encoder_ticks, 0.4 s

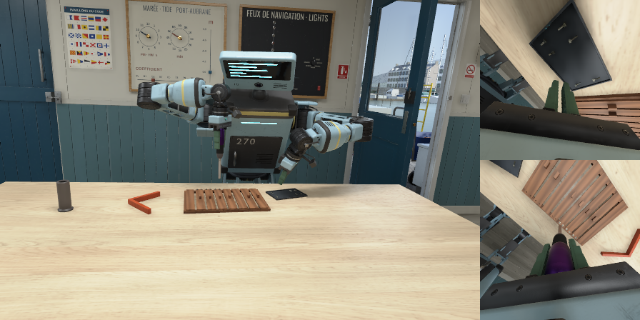R joints 147 49 -93 124 111 -93 16, 404 -194 962, 0 0 -100, 87 -50 0, 34. L joints 122 33 -96 109 110 -77 -50, 408 70 815, -33 -23 -92, 82 -55 -16, 8. Torso joints 313. Base. Camera 1620 -242 1194, -97 11 -23, 10 99 4
3721,2604,985,3463,3313,987,2226,34,3437,2421,959,3285,3300,1176,1485,8,313,0,0,2048

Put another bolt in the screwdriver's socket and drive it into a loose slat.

3730,2603,991,3460,3321,981,2227,0,3431,2461,979,3309,3289,1083,1067,9,308,0,0,2048
